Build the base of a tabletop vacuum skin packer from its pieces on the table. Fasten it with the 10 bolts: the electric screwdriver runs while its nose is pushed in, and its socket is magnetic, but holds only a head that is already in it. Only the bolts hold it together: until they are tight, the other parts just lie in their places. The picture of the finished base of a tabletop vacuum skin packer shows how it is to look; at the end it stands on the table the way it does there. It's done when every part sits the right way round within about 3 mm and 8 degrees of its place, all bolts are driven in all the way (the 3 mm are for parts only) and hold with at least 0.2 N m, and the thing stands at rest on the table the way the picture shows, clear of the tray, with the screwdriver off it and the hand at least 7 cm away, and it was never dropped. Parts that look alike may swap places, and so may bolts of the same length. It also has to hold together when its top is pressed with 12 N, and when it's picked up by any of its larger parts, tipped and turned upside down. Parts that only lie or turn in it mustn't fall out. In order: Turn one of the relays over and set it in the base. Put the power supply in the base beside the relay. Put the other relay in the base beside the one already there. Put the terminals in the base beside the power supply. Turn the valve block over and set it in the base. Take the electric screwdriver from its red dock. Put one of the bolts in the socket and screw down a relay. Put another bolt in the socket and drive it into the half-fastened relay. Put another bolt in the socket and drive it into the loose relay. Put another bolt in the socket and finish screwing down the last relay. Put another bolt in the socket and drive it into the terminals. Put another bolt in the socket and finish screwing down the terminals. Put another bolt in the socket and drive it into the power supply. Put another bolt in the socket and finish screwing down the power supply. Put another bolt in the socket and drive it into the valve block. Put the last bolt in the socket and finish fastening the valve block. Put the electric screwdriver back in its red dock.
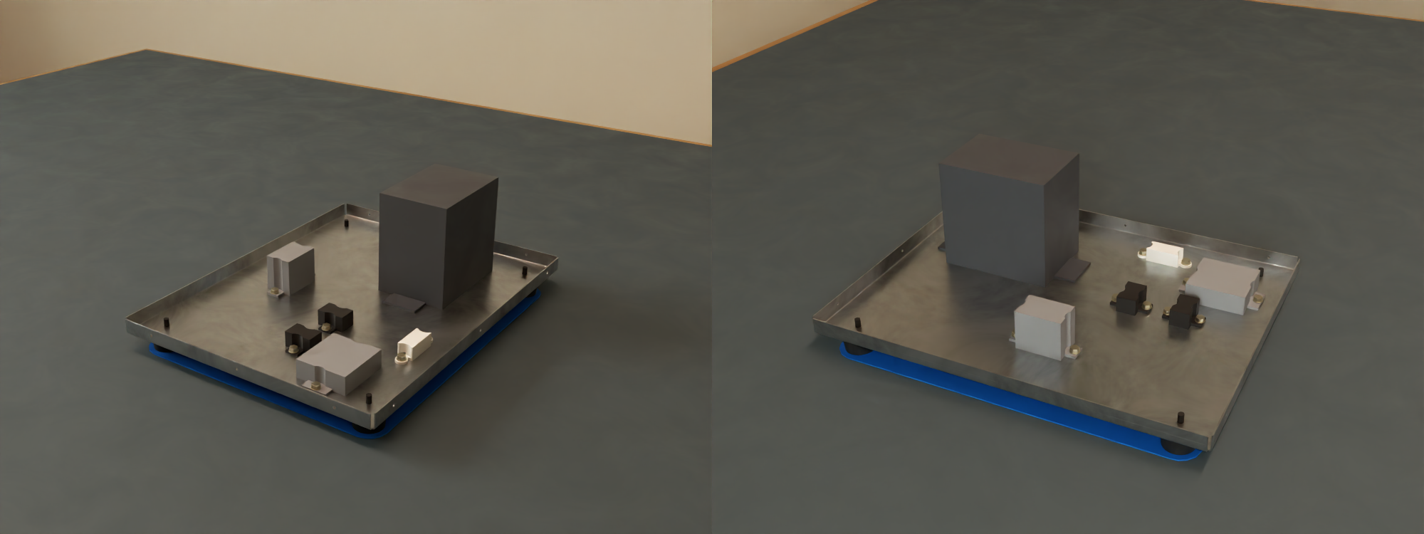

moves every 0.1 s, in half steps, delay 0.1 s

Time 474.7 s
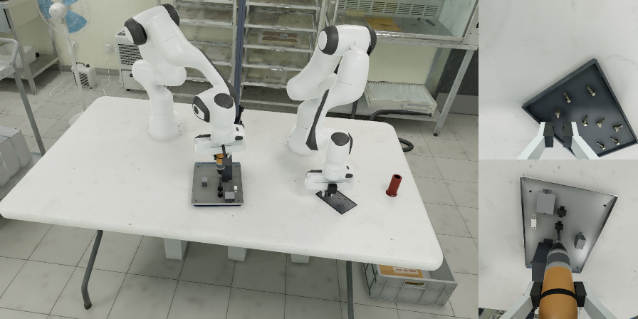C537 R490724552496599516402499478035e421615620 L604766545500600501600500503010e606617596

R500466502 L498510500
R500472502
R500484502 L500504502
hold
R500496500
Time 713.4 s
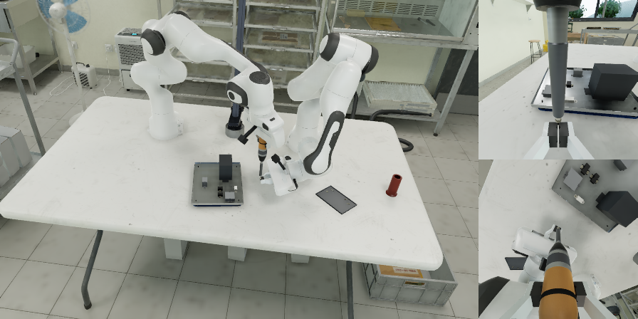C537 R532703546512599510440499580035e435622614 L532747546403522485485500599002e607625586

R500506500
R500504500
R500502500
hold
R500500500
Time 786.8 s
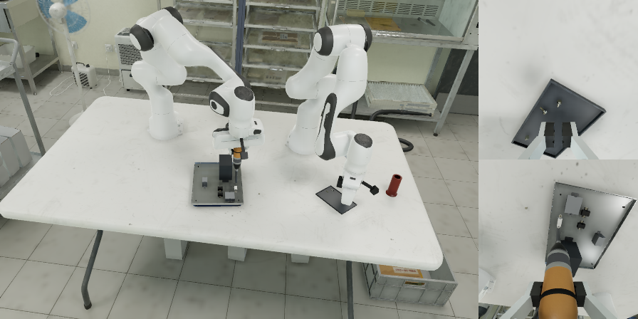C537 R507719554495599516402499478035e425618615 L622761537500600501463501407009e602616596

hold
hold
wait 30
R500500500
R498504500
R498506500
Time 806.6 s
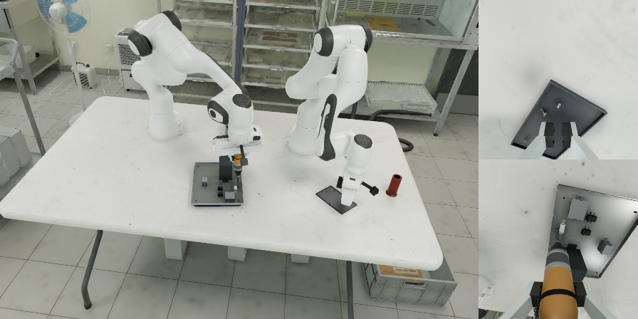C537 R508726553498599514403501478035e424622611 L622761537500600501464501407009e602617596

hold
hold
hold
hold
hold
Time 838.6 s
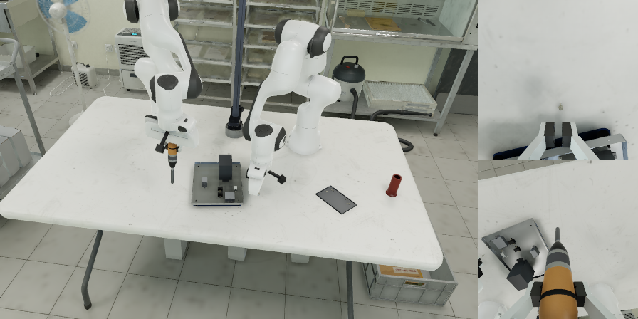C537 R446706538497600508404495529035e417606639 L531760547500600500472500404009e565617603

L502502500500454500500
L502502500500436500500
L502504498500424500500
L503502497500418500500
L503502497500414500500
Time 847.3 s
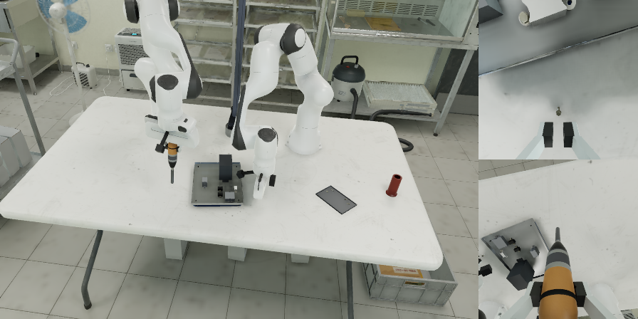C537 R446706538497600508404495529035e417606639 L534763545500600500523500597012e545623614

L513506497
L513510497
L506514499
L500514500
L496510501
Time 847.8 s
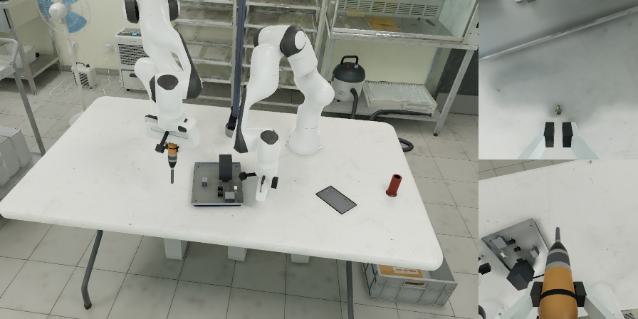C537 R446706538497600508404495529035e417606639 L536766545500600500523500597000e544625612

L494506501
L494504501
L496500501
L495500503
L496500501
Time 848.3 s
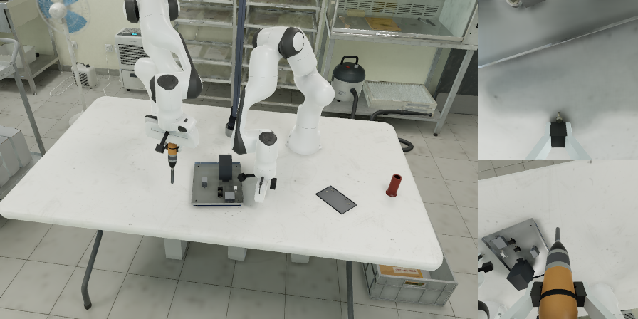C537 R446706538497600508404495529035e417606639 L535767545500600500523500597000e543625612

L496500501
L496498501
L496498501500498500514
L498496500500498500507
L498492500500500500510
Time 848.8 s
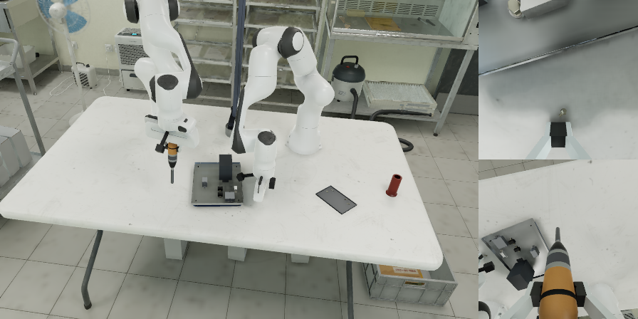C537 R446706538497600508404495529035e417606639 L534766545500600500522500598004e543625613

L498486502
L498484502
L498486500
L498490500
hold
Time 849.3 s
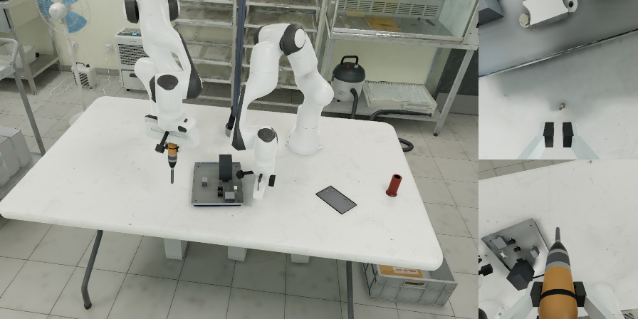C537 R446706538497600508404495529035e417606639 L533763545500600500522500597010e545623615

hold
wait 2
Le535488471
hold
L500496498500500500500
hold
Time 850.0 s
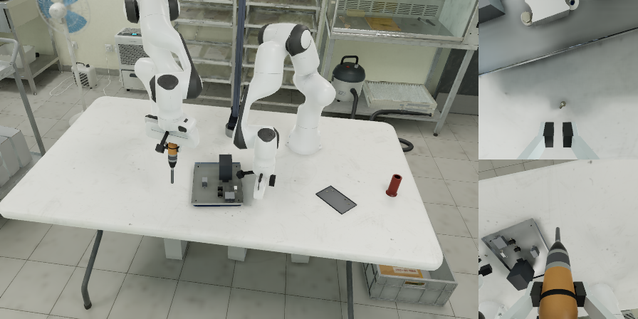C537 R446706538497600508404495529035e417606639 L533763545500600500523500597010e549621611

L500500500
hold
L500500500
hold
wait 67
L500500500500504500500
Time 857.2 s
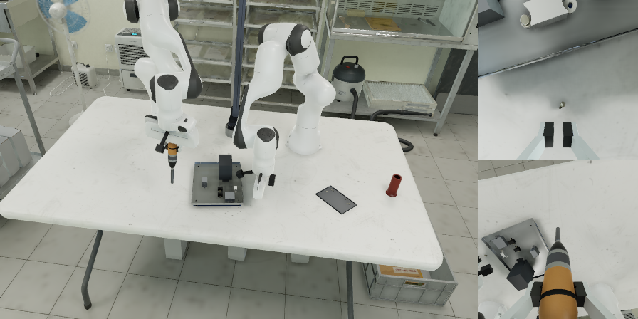C537 R446706538497600508404495529035e417606639 L534763545500600500522500597010e549621611

L500502500500510500500
L498504500500518500500
L498504500500526500500
L498504500500530502500
L500504502500532502500
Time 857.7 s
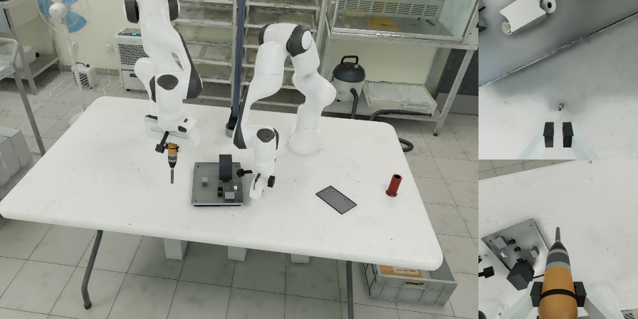C537 R446706538497600508404495529035e417606639 L533763545500600500538500593010e549621610

L500506502500532500500
L498506500500530500500
L498510500500524500500
L500512500500516500500
L500512500500508500500
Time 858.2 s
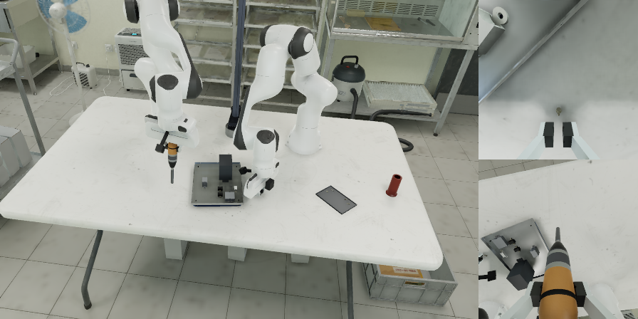C537 R446706538497600508404495529035e417606639 L533766545500600500562500578010e551622607

L500510500
L500506500
L500504500
hold
hold
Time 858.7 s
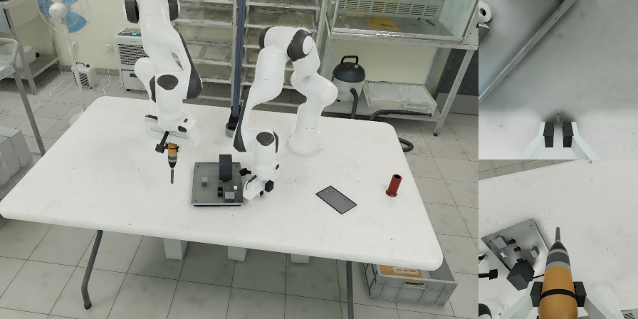C537 R446706538497600508404495529035e417606639 L533767545500600500563500578010e550624606

hold
hold
Le517496489
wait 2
L500502500
hold
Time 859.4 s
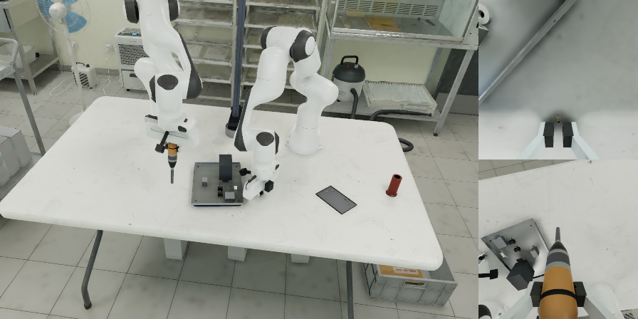C537 R446706538497600508404495529035e417606639 L533767545500600500563500578010e552623604

hold
L500502500
hold
L500504500
hold
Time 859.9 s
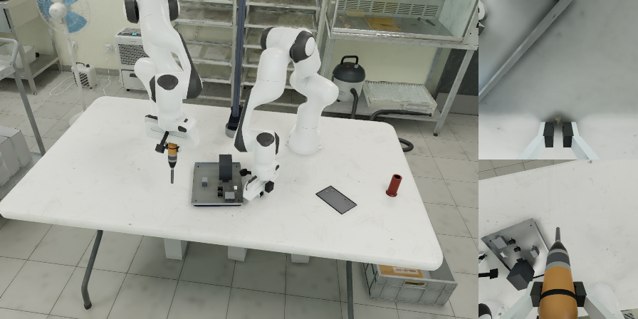C537 R446706538497600508404495529035e417606639 L533768545500600500563500578010e552624604

hold
L500504500
L500500500
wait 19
L500498502
hold
hold
hold
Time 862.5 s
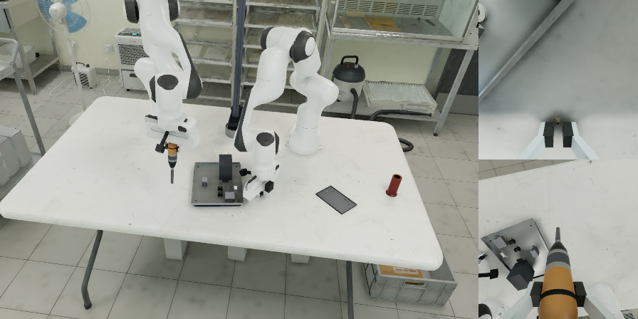C537 R446706538497600508404495529035e417606639 L533768545500600500563500578010e552623604

hold
hold
hold
hold
hold
hold
hold
hold
hold
hold
hold
hold
hold
hold
hold
L500502500
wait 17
L500500500500500500490
hold
hold
hold
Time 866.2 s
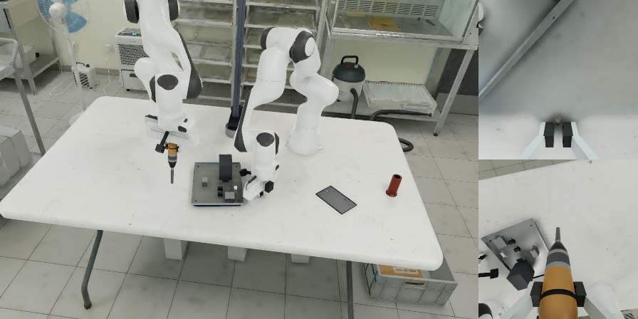C537 R446706538497600508404495529035e417606639 L533768545500600500563500578002e552624604

hold
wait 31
R502498500
R508498502500498500500 L500496500
R518496502502496500500 L500490500
R540494502502492500500 L500478500
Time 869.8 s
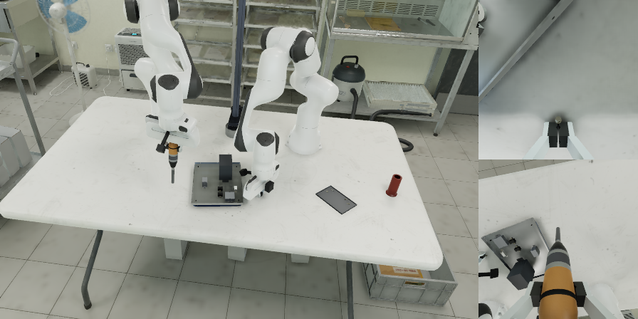C537 R448706538497600509404495528035e417606639 L533767546500600500563500578002e552623604

R556494504502490500500 L502468500
R542496503 L500458500503498503500
R514498501 L500456502508492510500
R500500500500500498500 L498460502516482522500
L497468503525472536500
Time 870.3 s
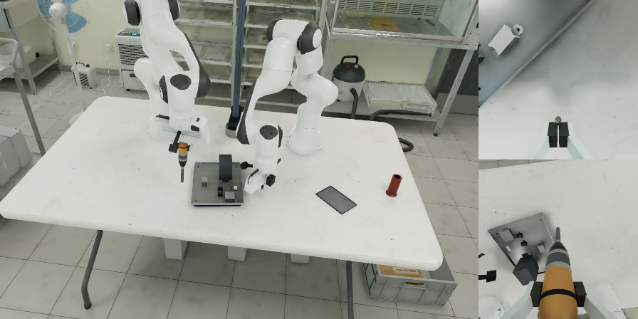C537 R456705539497599509403495523035e418607637 L533757546491599506557500582002e560616608

L497476503532464552500
R506498501 L497480503533458564500
R542496503502492500500 L498482502530456572500
R585492506504486501500 L495480497523454576500
R605490508504482501500 L497480495516454579500
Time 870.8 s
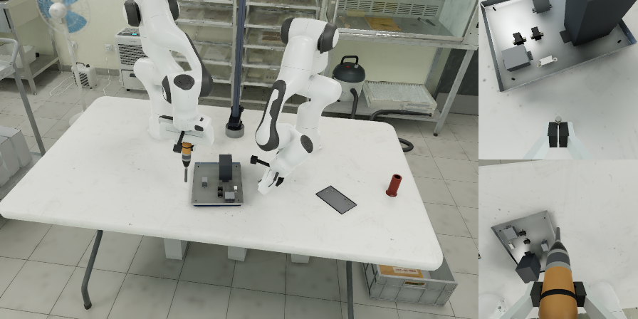C537 R465705540496599511402494518035e418608634 L532752547435575515522500598002e573615602

R604490510504482499500 L499480494510454578500
R604492510505482497500 L503482495505458571500
R606492510505482497500 L503484495499464561500
R604492510504482499500 L503488495497476542500
R600494509502482498500 L505494497499486524500e503518476
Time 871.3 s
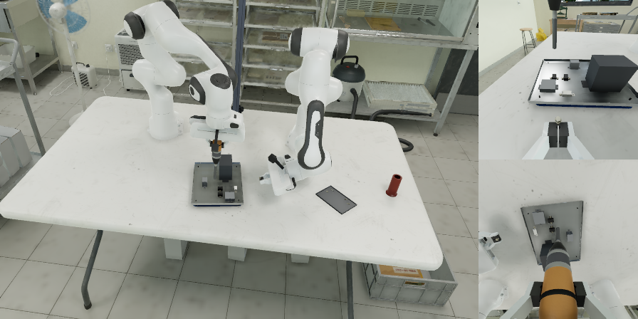C537 R493703542494599514400494501035e421614621 L532747546404527488488500599002e580620591

R602494510503484497500 L502498498499494512500
R602492510505484497500
R603492508505482497500
R599494507503482497500
R587496506502486498500
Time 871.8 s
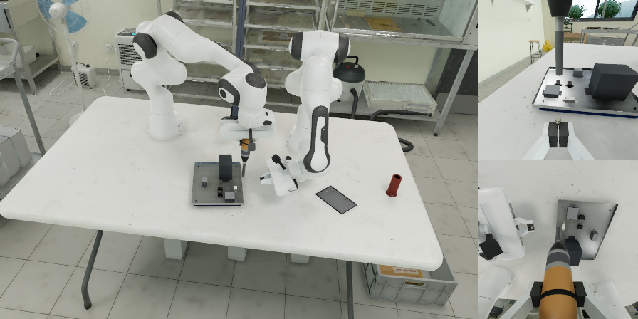C537 R520701544494598517401497485035e431625608 L532746545403522486485500599002e580621590

R572494507502488498500
R550496505502492498500
R528496504500494498500
R510498502
R504496501
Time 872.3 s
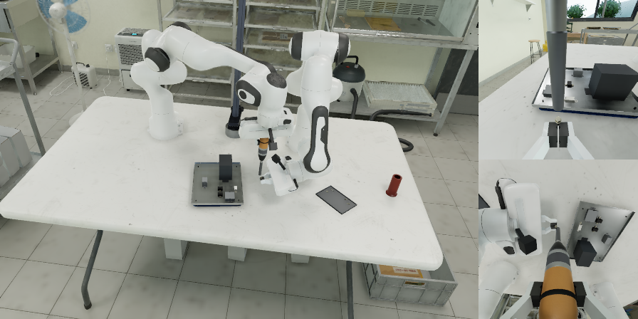C537 R532701546493598518403498478035e438632605 L532747545403522486485500599002e580621590

hold
hold
hold
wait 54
R502502500
R504506501
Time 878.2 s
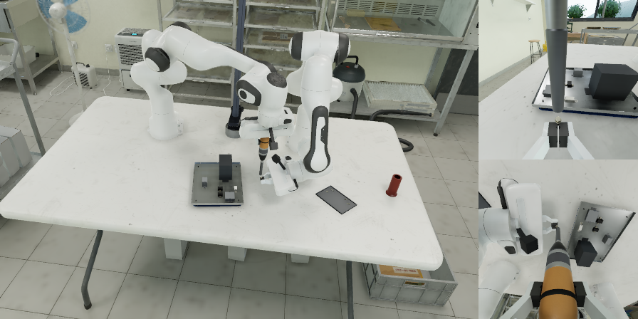C537 R532701546494598518403498478035e438632605 L532747545403522486485500599002e580621590

R504510501
R502508500
R502508500
R502506500
R500504500
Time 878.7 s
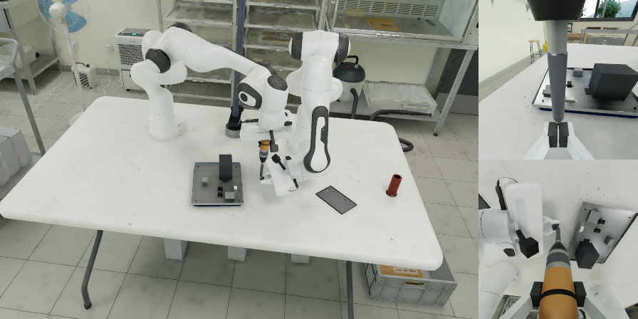C537 R533704546494598518403498478034e439633604 L532747545403522486485500599002e580621590

hold
R500500498
hold
R500502500
R500502500
R500502500500512500500
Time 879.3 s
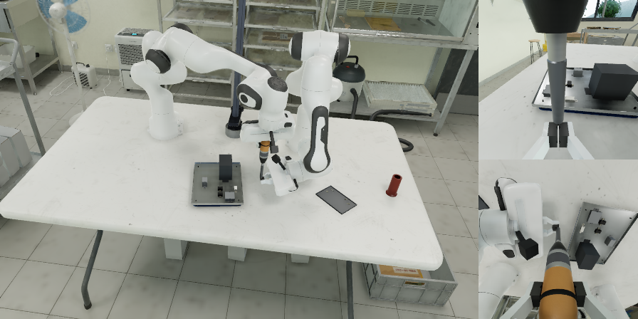C537 R533704546494598518403498478034e439633604 L532747545404522486485500599002e580621590

R500500500500526500500 L500498500
R500500500500536500500
R500500500500538500500
R498502500500536500500
R498502500500536500500
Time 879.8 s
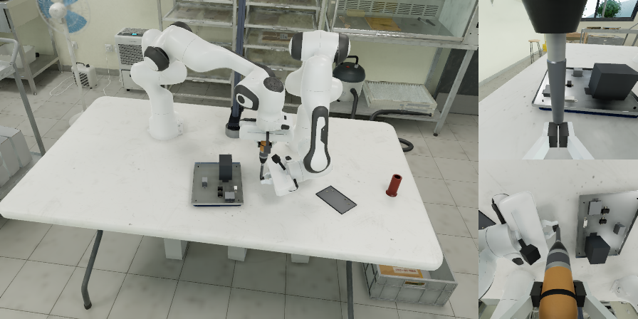C537 R533704546500598519400498509034e438631605 L532747545403522486485500599002e580621590

R500500500500538500500
R500500500502538500500
R500498500502536500500
R500498500500536500500
R500498500500538500500
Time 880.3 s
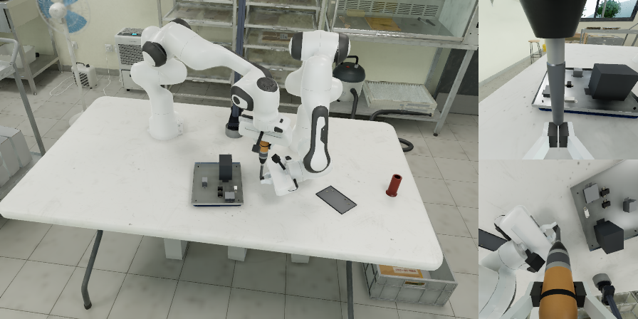C537 R533705545506598518410498543034e436628608 L532746545403522486485500599002e580621590

R500500500502538500500
R500500500502536500500
R500500500500536500500
R500500500500536500500
R500500500502536500500
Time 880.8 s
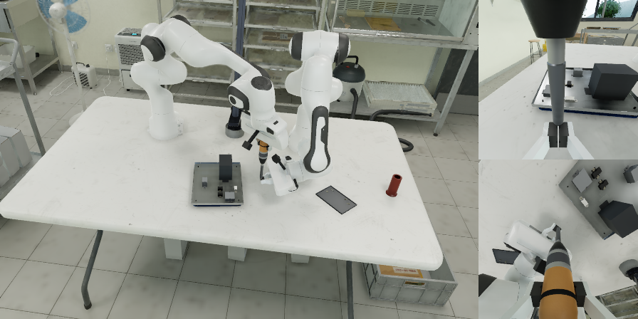C537 R533705545512598514431498572034e435625611 L532747545403522486485500599002e580621590

R500500500502526500500
hold
hold
hold
hold
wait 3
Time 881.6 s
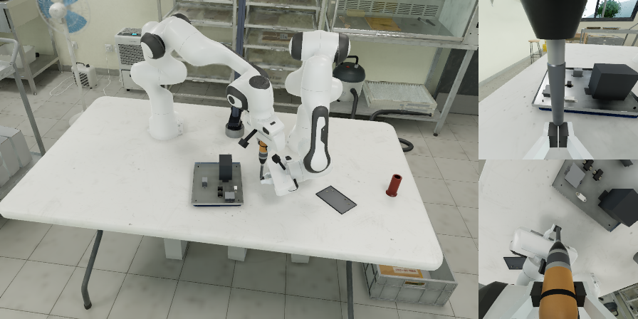C537 R533705545514598513440498580034e435624612 L532747545403522486485500599001e580621590

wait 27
R500496500
hold
hold
hold
hold
hold
hold
hold
hold
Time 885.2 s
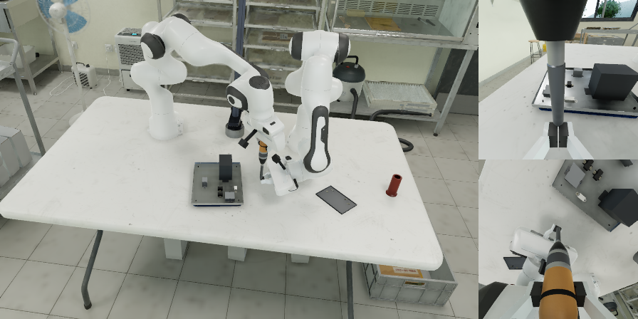C537 R533705545514598513440498580034e435624612 L532746545403522486485500599001e580621590

hold
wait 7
L500502500500500500514
L500502500500500500512
hold
hold
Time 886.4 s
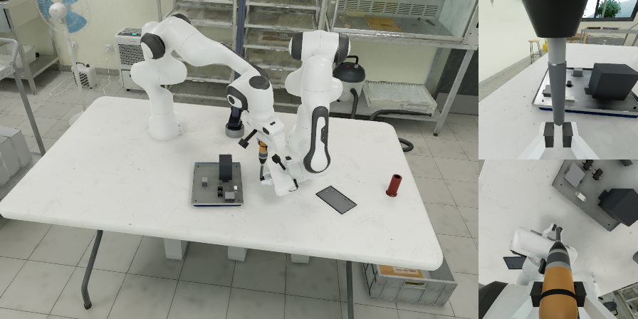C537 R533705545514598513439498580034e435624611 L532747545403522486485500599013e580621590

hold
hold
hold
hold
hold
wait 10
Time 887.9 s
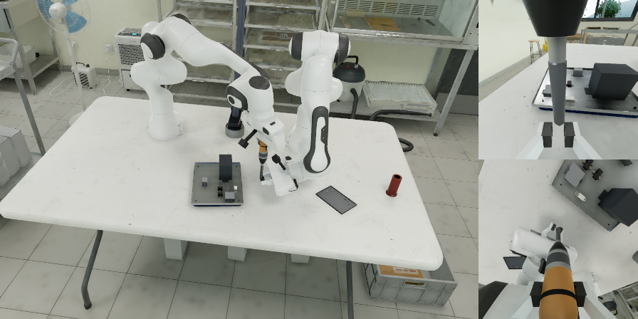C537 R533705545514598513440498580034e435624611 L532747545403522486485500599013e580621590

hold
hold
hold
hold
hold
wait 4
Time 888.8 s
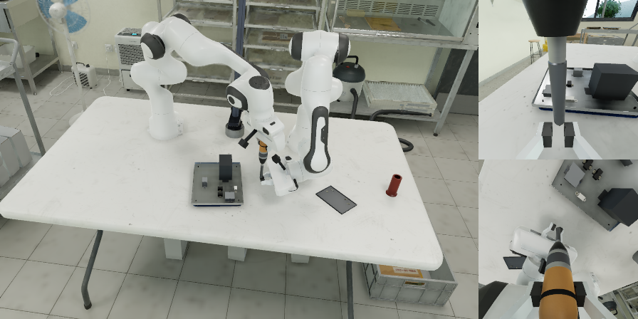C537 R533705545514598513440498580034e435624611 L532747545403522486485500599013e580621590

hold
hold
hold
hold
hold
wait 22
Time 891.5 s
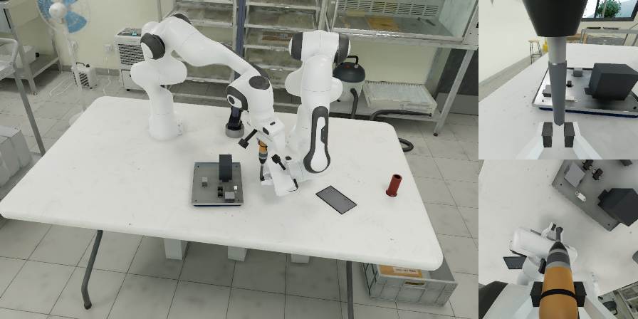C537 R533705545514598513440498580034e435624611 L532747545403522486485500599013e580621590

hold
hold
hold
hold
hold
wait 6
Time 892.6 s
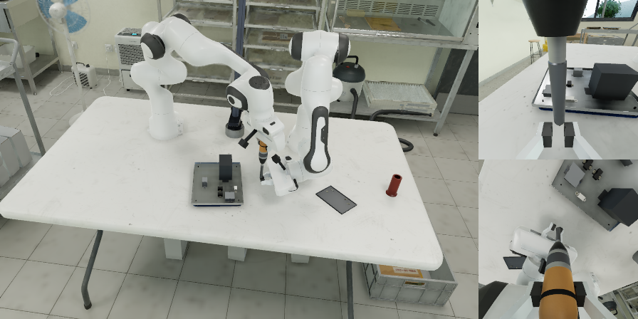C537 R533705545514598513440498580034e435624611 L532747545403522486485500599013e580621590

hold
hold
hold
hold
hold
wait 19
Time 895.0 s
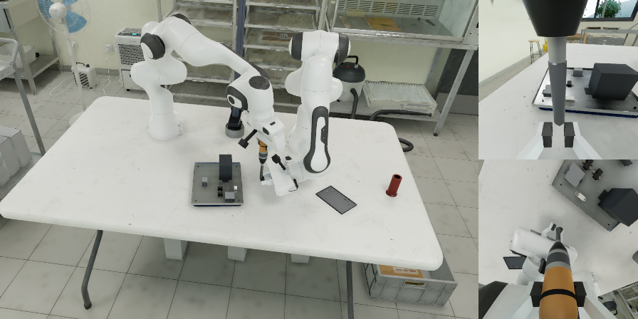C537 R533705545514598513440498580034e435624611 L532747545403522486485500599013e580621590

hold
hold
hold
hold
hold
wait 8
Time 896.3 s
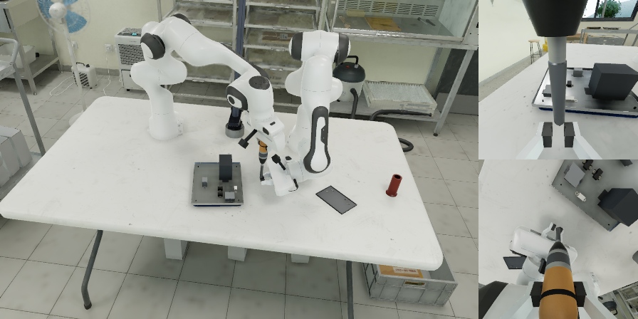C537 R533705545514598513440498580034e435624611 L532747545403522486485500599013e580621590

hold
hold
hold
hold
hold
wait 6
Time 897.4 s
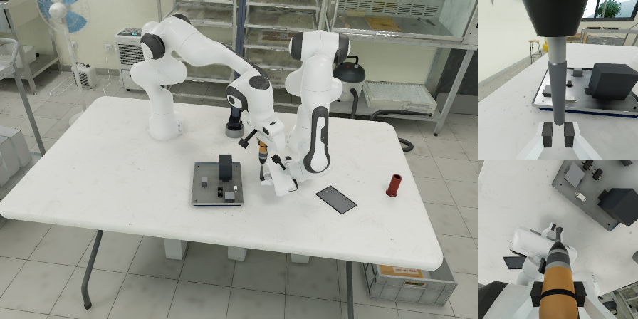C537 R533705545514598513440498580034e435624611 L532747545403522486485500599013e580621590

hold
hold
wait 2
R500496500 L502498500
R500492500 L504498501
R496488501500496500500 L512496501
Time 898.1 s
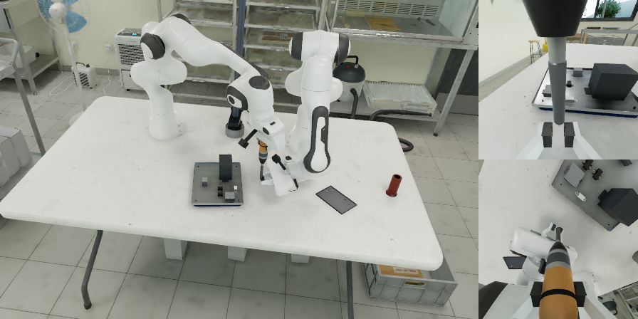C537 R533704545514598513440498580034e435624612 L532746546403522486485500599013e580621590

R491486502500488500500 L526496502500500498500
R480490506498474500500 L540496494500500492500
R467502511498458502500e489486512 L553498483500502480500
R454514515498444502500 L557502471499506467503
R447522517498436502500 L557508463491510455500
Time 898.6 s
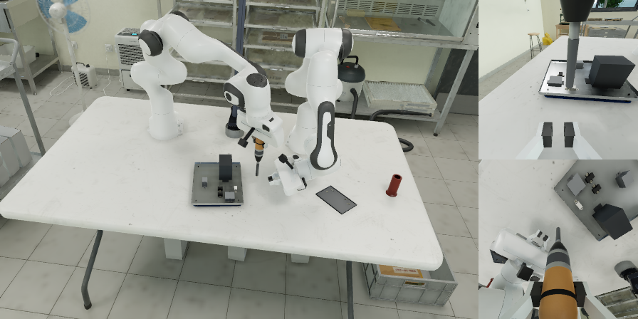C537 R526704548509598515418499557034e432621614 L544746542407535487487502599015e583618594

R443524517498434502500 L553510462480518451494
R447522519500432502500 L550510466467526452500
R447524517502434502500 L547510471460532457500
R450526516504438501500 L546508475459538461500
R456530513504448501500 L546506477459544461500
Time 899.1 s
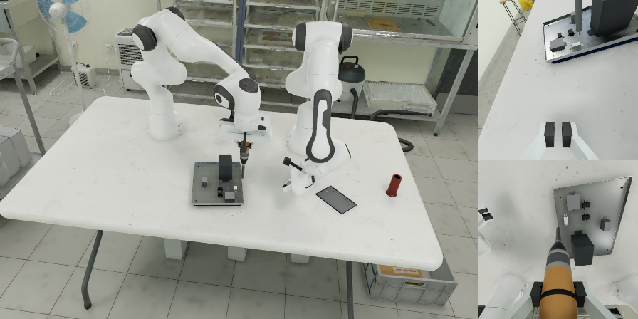C537 R512711552498598517400498497034e427618616 L558749534425566492518531593008e583615599

R470534508504464501500 L547508481459548463500
R485530505502480500500 L549508482458552465500
R493522503500492500500 L551506482462556465500
R498510500500498500500 L551504482465558464500
L554506487469562465500
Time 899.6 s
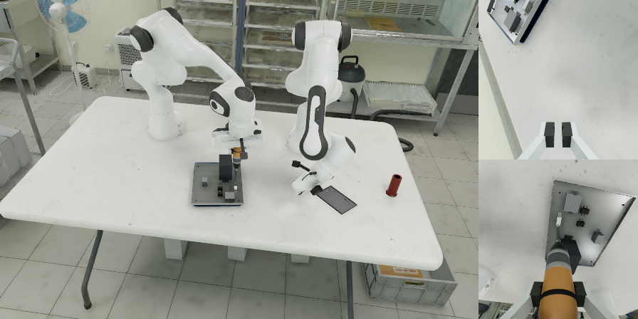C537 R507718554494598518402498478034e425619614 L571750529448585496569545556008e582614600

L555508491471566465500
L557508494475568466500
R500498500 L558508496479572465500
L560508498481576465500
L559508500484578468500
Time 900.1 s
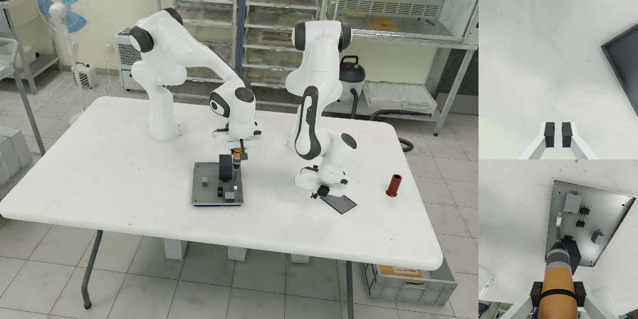C537 R507718554494598518402498478034e425619614 L587752528476597501596524489008e582614599

L561508501488580471500e493504494
L562508505491582474500
L561508509494584478500
L561508513495584485500
L560508517496584491500
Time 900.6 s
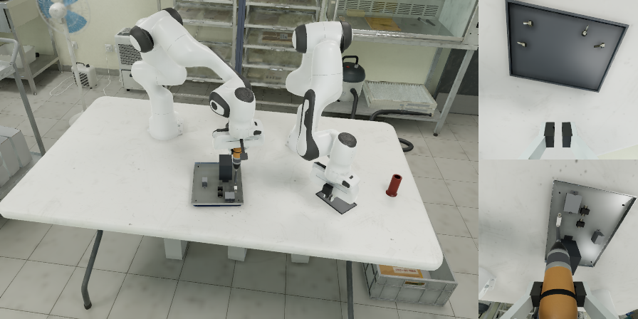C537 R507718554494598518402498478034e425619614 L604754529498600502562503421008e584615598

L559506519497586495500
L555506520498586498500
L553506520500584500500
L549510521500578500500
L541514517500564500500
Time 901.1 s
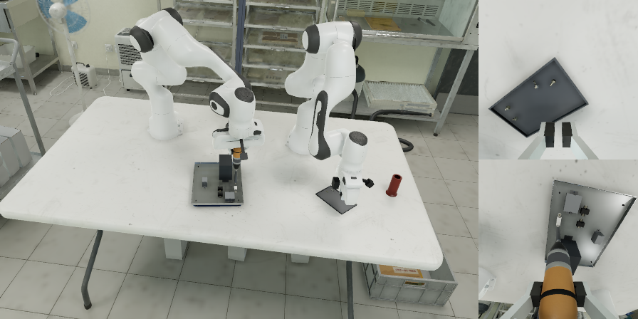C537 R507718554494598518402498478034e425619614 L619756534501600501486501401008e594615598

L526520514500544500500
L515520507500526500500
L507518506
L502510500500502500500
L500504500
